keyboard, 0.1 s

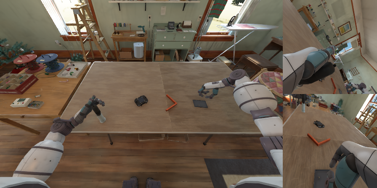R 532 631 494, -7 98 -18, -86 3 51, 3, tips 24 41 133, 27 75 135, 9 55 93. L -268 553 329, 100 -8 0, 0 -8 -100, 0, tips 84 -118 99, 33 -100 130, 7 -105 137. Base. Head 0 50. Camera 1491, 0 77 64, 100 0 0

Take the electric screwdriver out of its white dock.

L> d2 r1 s6
